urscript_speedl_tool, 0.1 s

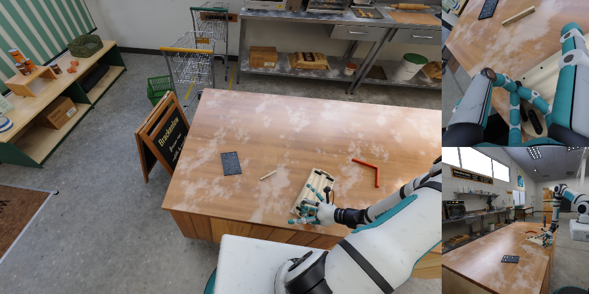R 365 858 330, -61 64 46, 52 77 -38, 5, tips 0 -10 131, 103 -33 137, 7 8 132, -7 8 132, -103 -33 136. Base. Camera 900, 0 78 62, 100 0 0

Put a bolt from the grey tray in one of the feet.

speedl(in_tool([0.000, 0.000, 0.000, 0.00, 0.00, 0.00]), a=5)
rq_move(248)
set_thumb([0.000, 0.000, 0.000])
set_index([0.000, 0.000, 0.000])
set_middle([0.000, 0.000, 0.000])
set_ring([0.000, 0.000, 0.000])
set_little([0.000, 0.000, 0.000])
set_base([0.000, 0.000, 0.00])
